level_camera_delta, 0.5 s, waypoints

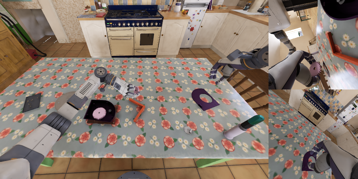R 391 327 376, 0 100 0, 1 0 100, 25, tips 15 27 125, 23 66 125, 7 67 125, -10 40 66, -21 39 59. L 7 471 434, 83 43 35, -38 -1 92, 47, tips 16 -16 124, 23 -77 125, 6 -78 125, -10 -43 56, -22 -42 51. Base. Camera 1379, 0 73 68, 100 0 0

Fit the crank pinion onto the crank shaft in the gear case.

R500500500500500500501t500499500i500501500m500500500r500500500l500500500 L468447485484440519485t501481497i499508499m500508498r500500500l500501500 B500500500
